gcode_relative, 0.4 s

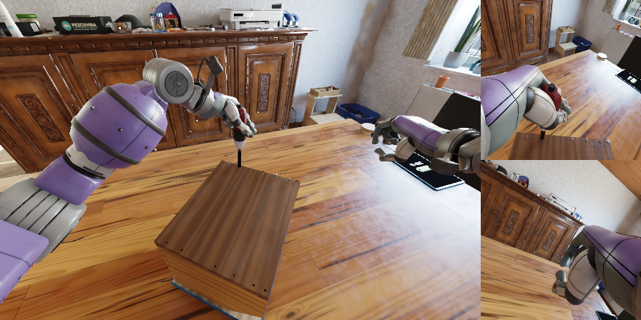R 539 -350 303, 52 13 -85, 85 0 52, 2, tips 18 34 107, 18 59 108, 6 43 74, -10 41 66. L 593 -48 325, -18 -64 -75, -98 17 9, 0, tips 15 -41 122, 24 -46 124, 6 -47 122, -10 -44 55. Base. Head -3 38. Camera 171 -4 567, 78 -4 -62, -5 -100 0

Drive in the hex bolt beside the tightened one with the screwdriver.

T2 G91 G1 X-4.4 Y-9.1 Z17.5
